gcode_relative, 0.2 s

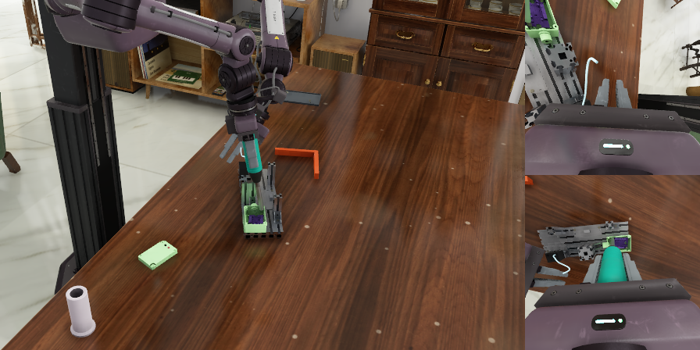R 508 -175 192, 21 0 -98, 42 -90 10, 36. L 397 -73 114, -35 -57 -74, -90 0 43, 12. Base. Camera 899 -1228 873, -28 79 -54, 93 35 4

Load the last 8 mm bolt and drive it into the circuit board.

T1 G91 G1 X-3.9 Y-0.3 Z-1.7 A-0.3 B-1.6 C0.0 S26.2
